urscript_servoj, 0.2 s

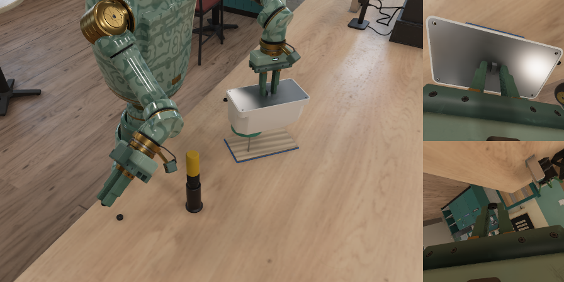R joints 47 -1 40 108 81 101 18, 401 -616 188, -16 -84 -51, 91 -33 25, 16. L joints 107 -7 -86 61 127 -111 62, 546 -89 208, 5 -5 -100, -66 -75 0, 24. Torso joints 245. Base. Camera 834 -935 786, -37 65 -66, 87 50 1
servoj([0.8258, -0.0090, 0.7045, 1.8867, 1.4087, 1.7603, 0.3070]) # right
rq_move(217) # right
servoj([1.8606, -0.1163, -1.5040, 1.0656, 2.2169, -1.9423, 1.0895]) # left
rq_move(199) # left
set_torso([0.245])
set_base([0.000, 0.000, 0.0000])

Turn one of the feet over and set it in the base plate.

servoj([0.7319, -0.0465, 0.5559, 1.9773, 1.2786, 1.7075, 0.5837]) # right
rq_move(255) # right
servoj([1.8605, -0.1154, -1.5037, 1.0672, 2.2159, -1.9413, 1.0897]) # left
